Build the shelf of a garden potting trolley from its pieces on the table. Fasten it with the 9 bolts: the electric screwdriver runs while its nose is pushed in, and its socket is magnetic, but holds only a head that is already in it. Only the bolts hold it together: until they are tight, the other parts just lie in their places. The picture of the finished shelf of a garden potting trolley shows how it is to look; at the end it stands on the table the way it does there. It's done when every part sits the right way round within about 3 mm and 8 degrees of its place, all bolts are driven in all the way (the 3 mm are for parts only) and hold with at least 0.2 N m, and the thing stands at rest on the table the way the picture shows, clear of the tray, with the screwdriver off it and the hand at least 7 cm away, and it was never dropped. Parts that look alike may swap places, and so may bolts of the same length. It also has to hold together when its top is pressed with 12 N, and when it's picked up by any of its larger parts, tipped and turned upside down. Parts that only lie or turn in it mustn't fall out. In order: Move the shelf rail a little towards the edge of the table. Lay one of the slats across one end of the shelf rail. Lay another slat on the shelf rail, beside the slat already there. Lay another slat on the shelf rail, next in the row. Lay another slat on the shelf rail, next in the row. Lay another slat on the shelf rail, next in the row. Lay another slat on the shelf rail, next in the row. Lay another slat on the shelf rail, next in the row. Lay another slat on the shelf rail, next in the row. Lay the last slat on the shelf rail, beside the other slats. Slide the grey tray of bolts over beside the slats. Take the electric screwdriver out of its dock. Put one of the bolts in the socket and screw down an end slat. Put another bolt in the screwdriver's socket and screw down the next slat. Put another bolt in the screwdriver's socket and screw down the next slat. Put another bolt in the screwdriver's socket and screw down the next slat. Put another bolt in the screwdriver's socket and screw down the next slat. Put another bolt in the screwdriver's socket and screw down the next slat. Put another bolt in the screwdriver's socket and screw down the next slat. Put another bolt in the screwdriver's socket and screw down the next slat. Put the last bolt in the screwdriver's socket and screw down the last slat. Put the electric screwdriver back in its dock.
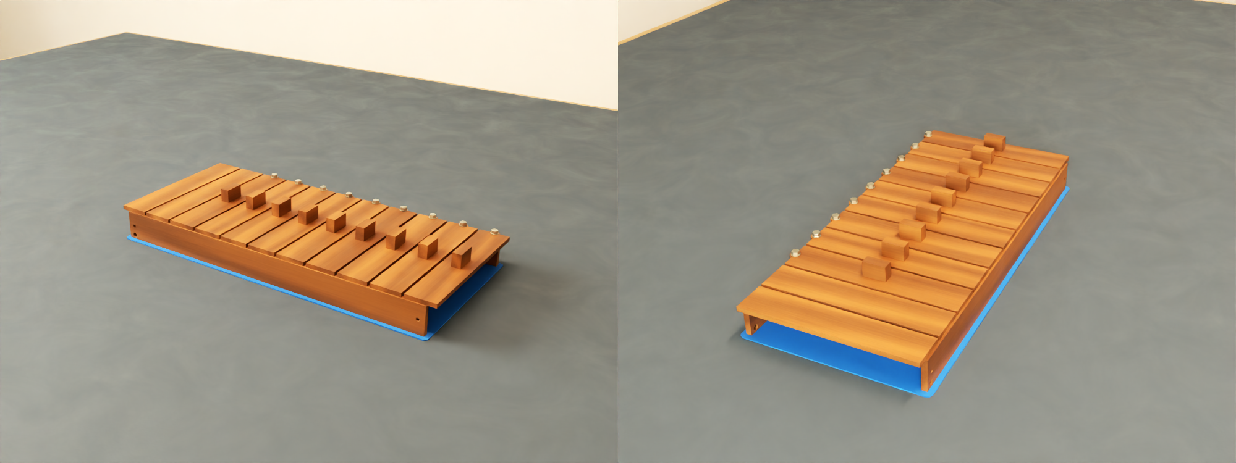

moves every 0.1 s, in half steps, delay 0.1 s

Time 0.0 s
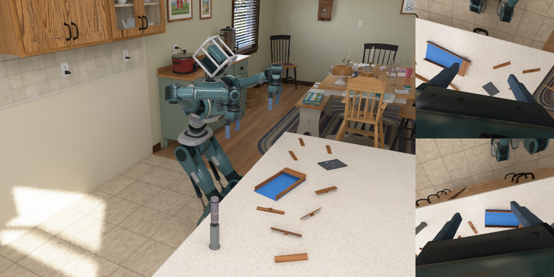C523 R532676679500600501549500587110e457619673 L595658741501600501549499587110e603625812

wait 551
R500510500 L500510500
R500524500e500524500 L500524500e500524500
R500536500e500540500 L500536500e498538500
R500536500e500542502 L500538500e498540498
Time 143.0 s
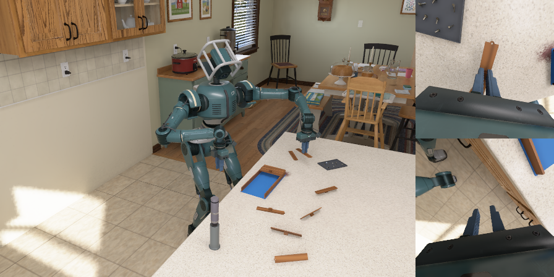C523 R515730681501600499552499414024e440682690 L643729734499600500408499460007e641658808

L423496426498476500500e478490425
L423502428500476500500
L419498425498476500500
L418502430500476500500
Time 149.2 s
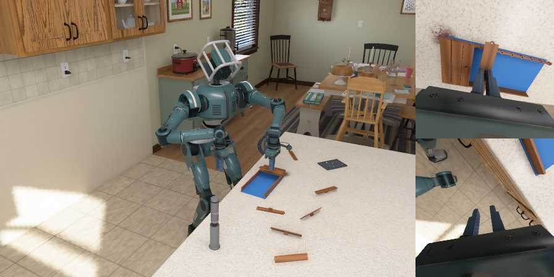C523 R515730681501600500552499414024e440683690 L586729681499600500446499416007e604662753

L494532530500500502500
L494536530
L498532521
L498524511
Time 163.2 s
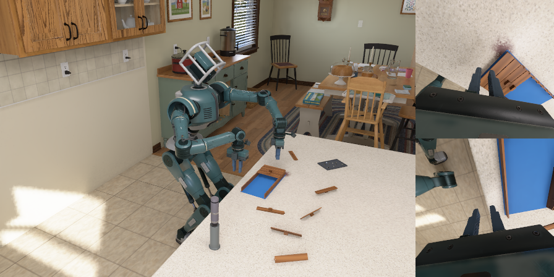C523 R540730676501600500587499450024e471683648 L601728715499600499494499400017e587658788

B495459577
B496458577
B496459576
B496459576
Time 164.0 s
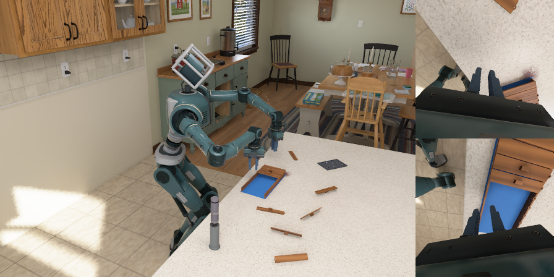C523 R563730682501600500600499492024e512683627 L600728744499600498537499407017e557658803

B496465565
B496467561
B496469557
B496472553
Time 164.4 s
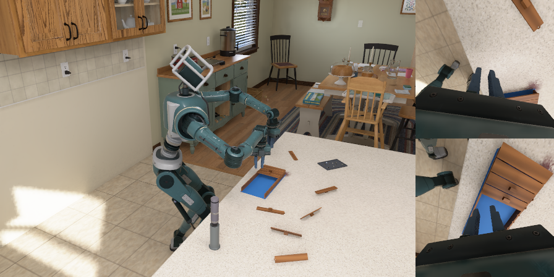C523 R571730688501600500599499511024e532683624 L596728755500600498554499416017e542658806

B496474548
B497477543
B497479538
B498482533
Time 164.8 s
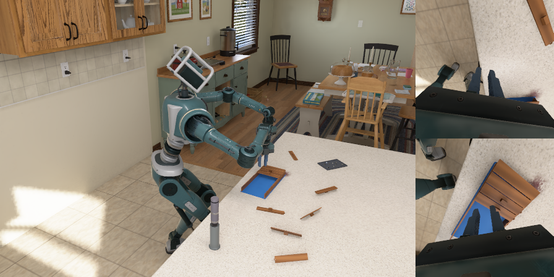C523 R576730693501600501597499525024e547683624 L592728763500600498566499425017e531658805

B498486527
B498489521
B499492515
B499495509
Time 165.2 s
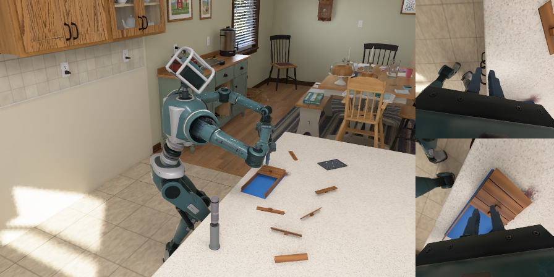C523 R579730696501600501594499533024e555683625 L589728768500600498572499430017e525658805

hold
hold
hold
hold
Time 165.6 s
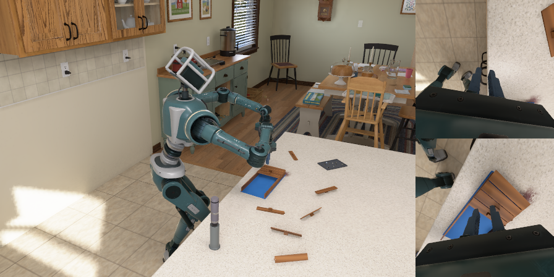C523 R580730697501600501594499535024e557683626 L588728768500600498573499431017e523658804

hold
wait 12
R501500496500502500500
R505500485500506500500
R509498467500512500500
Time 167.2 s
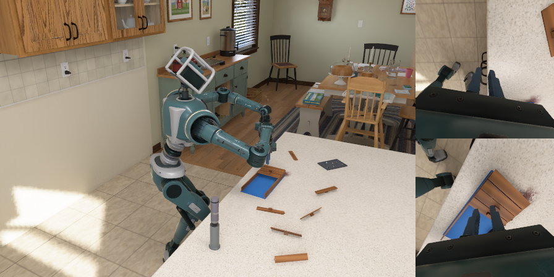C523 R580730696501600501594499534024e557683625 L588728768500600498573499431017e523658804

R519498443500520500500
R526498423500528500500
R530498412500532500500
R529498408500534500500
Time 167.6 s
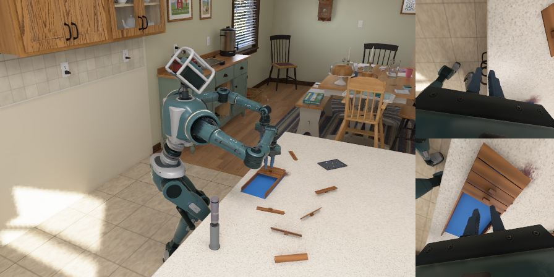C523 R584730683501600501598499518024e552680618 L588728768500600498573499431017e523658804

R531498405500536500500
R533496403500536500500
R533496403500536500500
R530496402500536500500
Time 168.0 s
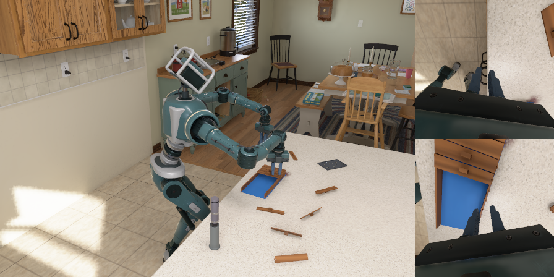C523 R591729664501600501600499493024e543675607 L588728768500600498573499431017e523658804

R530498402500534500500
R530500402500534500500
R531500405498536500500
R533500405498536500500
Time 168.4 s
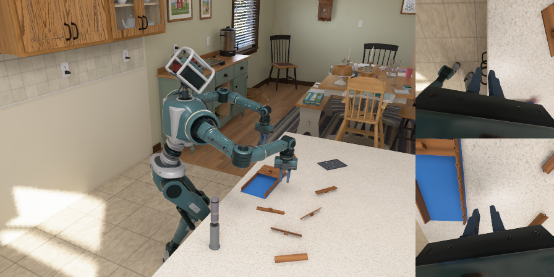C523 R598729643500600501595500467024e536671601 L588728768500600498573499431017e523658804

R531500405500534500500
R529498406500534498500
R531498407498534498500
R533500405498536500500
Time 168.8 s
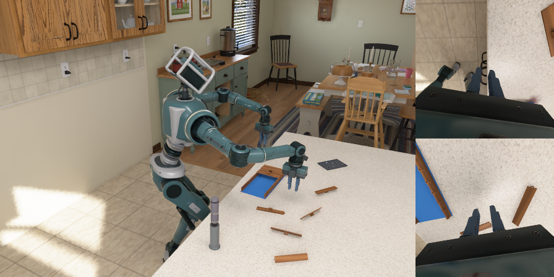C523 R604729623501600500583500445024e533669599 L588728768500600498573499431017e523658804

R533500403500536500500
R529500406500534498500
R527498408498532498500
R527496416498530500500
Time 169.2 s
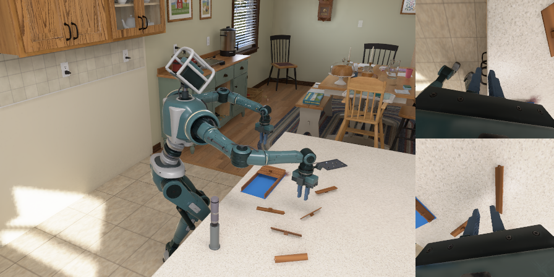C523 R611729603501600500566500425024e535670600 L588728768500600498573499431017e523658804

R522496440500522500500
R513498466500512498500
R505500487498506498500
R503500495
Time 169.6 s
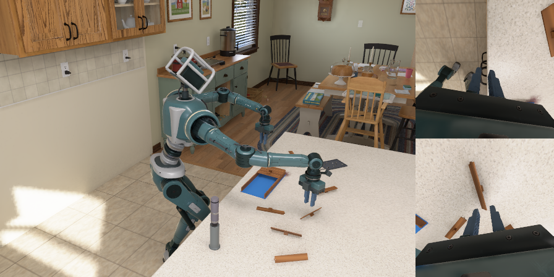C523 R615728592501600500555500417024e540672604 L588728768500600498573499431017e523658804

R502500500
hold
hold
hold
hold
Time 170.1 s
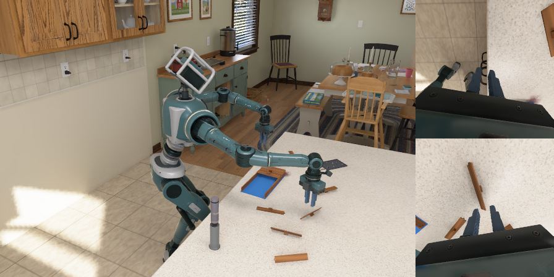C523 R615728592501600499555499416024e541672604 L588728768500600498573499431017e523658804

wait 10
R500502500
R500510502500498500500
R501524506
R500544510500496500500
R498556511
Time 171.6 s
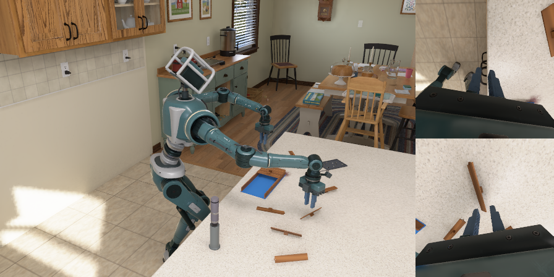C523 R615731593501600499556499417024e541672604 L588728768500600498573499431017e523658804

R498558509500496500500
R499550506
R501538504
R500526500
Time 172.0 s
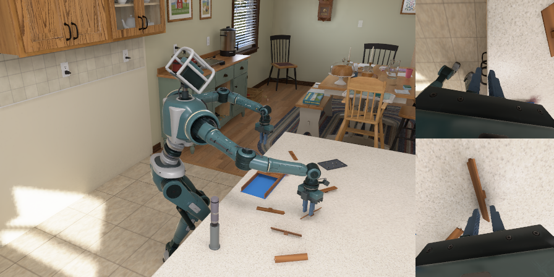C523 R615743595501600499558499418024e541676605 L588728768500600498573499431017e523658804

R500518500
R500510500
hold
hold
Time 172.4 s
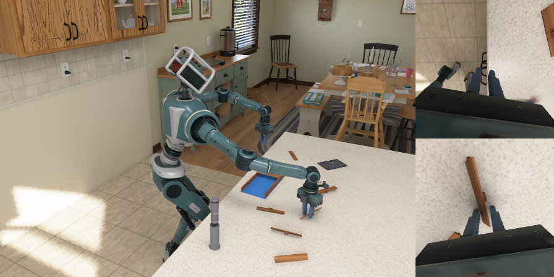C523 R615746595501600499558499418024e541677606 L588728768500600498573499431017e523658804

R500500500500500500476
hold
hold
hold
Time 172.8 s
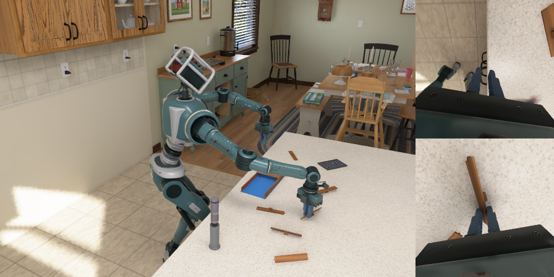C523 R615746595501600500558499418008e541677606 L588728768500600498573499431017e523658804

hold
hold
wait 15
R500492500 L499498494498508498500
R500480500 L496496489495518497500
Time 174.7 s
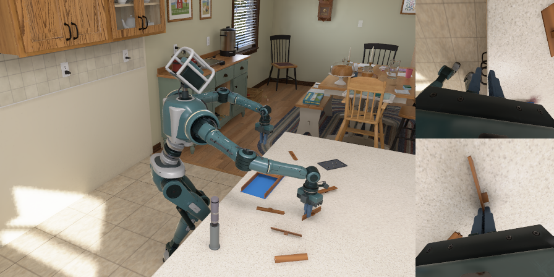C523 R615746595501600499558499418003e541677606 L588728768500600498573499431017e523658804

R498458502500498500500 L491492477491536496500
R496438509502492502500 L485490468486552493504
R488432529504476501500 L481488461485562489500
R480438549509458502500 L481488459485566487500
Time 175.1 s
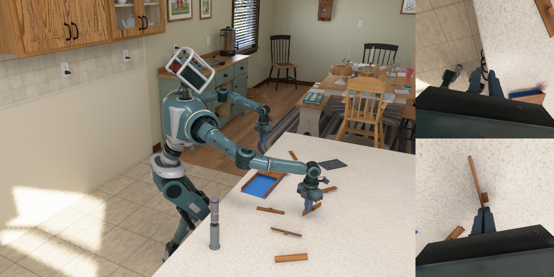C523 R614738595501600500560499420003e540674604 L586727764502600492554492416017e522658807

R471458567511442502500 L481488459485568485497
R468478578515434501500 L481490461486566483500
R465492585516430501500 L481488459488566480500
R467494585516428501500 L481488459487566478500
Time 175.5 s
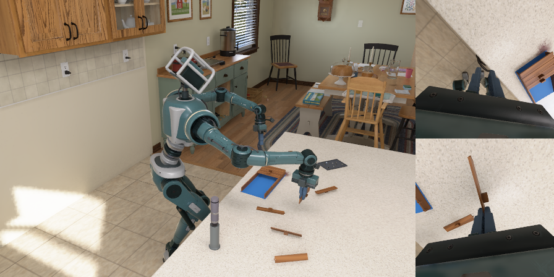C523 R609729608499600506585504448003e535670600 L582724756507598480507479403018e519660812

R469492584518428498500 L481486459489566476500
R469490584519430494500 L480486461488564474500
R468490582519430492500 L479486459490564471504
R467492583519430492500 L479486459489562470500
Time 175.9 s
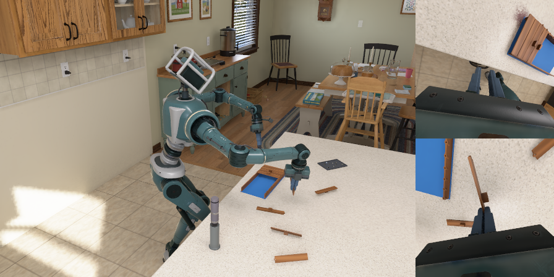C523 R602727626495598517600506497003e532669598 L578721747511594467458475413018e517662816

R467494585518432490500 L481486459491562467500
R467494585520432488500 L481486461492560465500
R465492585520432488500 L481488459492560465500
R465490583521432485500e505496503 L483486459494560462500
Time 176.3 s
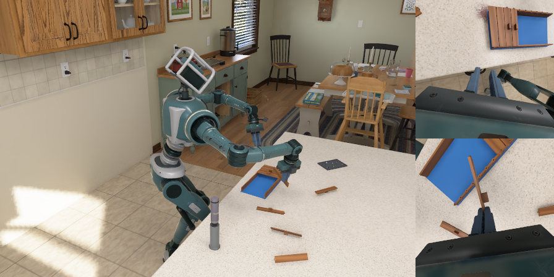C523 R595725644491596526588496546003e532668598 L573719739516588456420485442022e515666819

R467492583521434483500 L481488459494558460503
R468492582523434481500 L481486459495556456500
R468492582523434481500 L480488461495554456497
R468488580524434479500 L481484459496554454500
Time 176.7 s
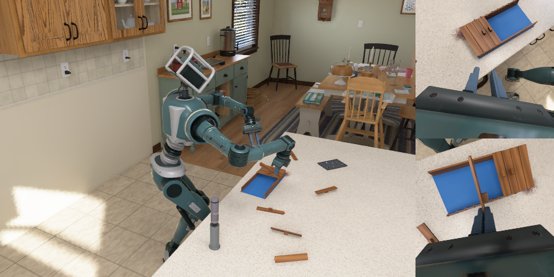C523 R587724661487593535555477580003e533669599 L570716731520581445402510481025e513669820

R466488581524436477500 L479484459496552454500
R468488582523438475500 L481482459498550451500
R468490580523440475500e521514514 L481484461497548449500
R469492574523442475500 L480486461499546449500e498510500
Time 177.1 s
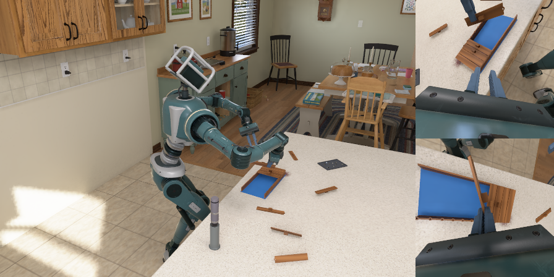C523 R580721679484589544508457590003e536672601 L566713722524573436411543516021e512673820

R476492558518456480500e515512513 L482488463500542451500
R484494538512472487500 L486484464498538453500
R492502518507486494500 L486492464499534455500
R499498506 L490490463501532455500
